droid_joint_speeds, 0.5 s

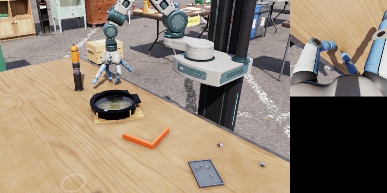R joints 82 -55 33 119 0 28 60, 387 -314 798, -1 0 -100, 7 -100 0, 30, tips 0 -24 158, 124 0 138, 0 24 158, -124 0 138. Torso joints 583. Base. Camera 1106 818 1354, -57 -69 -45, -77 64 0

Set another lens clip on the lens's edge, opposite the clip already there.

[-0.02, 0.02, 0.08, -0.02, 0.00, -0.07, 0.00, 0.82, 0.000, 0.000, 0.000, 0.000, 0.000, 0.000, 0.000, 0.000, 0.000, 0.000, 0.000, 0.000, 0.000, 0.000, 0.000, 0.000]
